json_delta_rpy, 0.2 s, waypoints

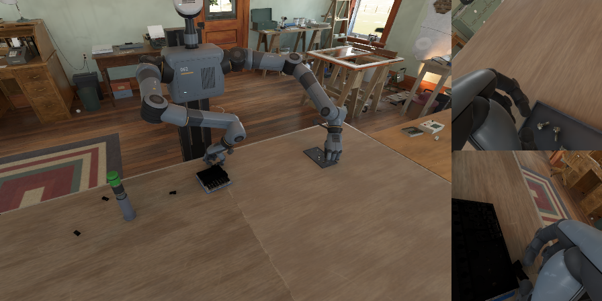R 389 -30 8, 0 0 -100, -63 -78 0, 8, tips 17 29 108, 25 63 109, 6 44 75, -13 40 67. L 594 480 24, 0 -1 -100, -87 49 0, 5, tips 17 -31 108, 25 -61 109, 6 -44 75, -13 -40 67. Base. Camera 1181 -288 722, -74 30 -60, 38 92 -2

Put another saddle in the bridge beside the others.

{"right": {"position": {"x": -0.4, "y": -0.6, "z": -5.8}, "rotation": {"roll": 0.1, "pitch": -0.1, "yaw": 0.4}, "thumb": {"thumb_x": 0.1, "thumb_y": 0.1, "thumb_z": 0.0}, "index": {"index_x": -0.2, "index_y": 0.2, "index_z": 0.1}, "middle": {"middle_x": 0.0, "middle_y": 0.1, "middle_z": 0.2}, "ring": {"ring_x": -0.1, "ring_y": 0.0, "ring_z": 0.1}}, "left": {"position": {"x": 0.2, "y": 0.1, "z": -0.1}, "rotation": {"roll": 0.3, "pitch": -0.2, "yaw": -0.3}, "thumb": {"thumb_x": 0.1, "thumb_y": -0.1, "thumb_z": 0.0}, "index": {"index_x": -0.2, "index_y": 0.5, "index_z": 0.2}, "middle": {"middle_x": 0.0, "middle_y": 0.0, "middle_z": 0.1}, "ring": {"ring_x": -0.1, "ring_y": 0.0, "ring_z": 0.1}}, "base": {"forward": 0.1, "left": 0.0, "turn_left": 0.0}}
